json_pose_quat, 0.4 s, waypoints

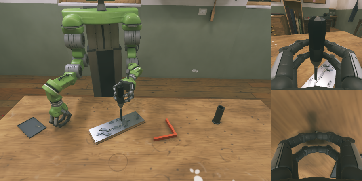R 492 -310 5, -3 -3 -100, 71 -70 0, 0, tips 18 -7 130, 18 6 130, -18 6 130, -18 -6 130. L 588 27 212, 86 -50 -12, -50 -87 0, 27, tips 18 21 146, 18 -22 146, -18 -22 145, -18 21 146. Base. Camera 1292 -64 717, -81 20 -55, 23 97 1
{"right": {"position": [0.492, -0.310, 0.005], "rotation": [0.008, 0.923, 0.384, -0.021], "gripper": 0.000, "thumb": [0.018, -0.007, 0.130], "index": [0.018, 0.006, 0.130], "middle": [-0.018, 0.006, 0.130], "ring": [-0.018, -0.006, 0.130]}, "left": {"position": [0.588, 0.027, 0.212], "rotation": [0.173, 0.722, -0.193, 0.641], "gripper": 0.027, "thumb": [0.018, 0.021, 0.146], "index": [0.018, -0.022, 0.146], "middle": [-0.018, -0.022, 0.145], "ring": [-0.018, 0.021, 0.146]}, "base": [0.000, 0.000, 0.000]}

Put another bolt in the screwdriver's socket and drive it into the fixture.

{"right": {"position": [0.491, -0.310, 0.009], "rotation": [0.008, 0.923, 0.384, -0.022], "thumb": [0.018, -0.002, 0.127], "index": [0.018, -0.002, 0.125], "middle": [-0.018, -0.003, 0.125], "ring": [-0.018, 0.003, 0.125]}, "left": {"position": [0.588, 0.028, 0.213], "rotation": [0.173, 0.721, -0.193, 0.643], "gripper": 0.012, "thumb": [0.018, -0.010, 0.130], "index": [0.019, 0.021, 0.122], "middle": [-0.017, 0.020, 0.123], "ring": [-0.017, -0.022, 0.119]}}
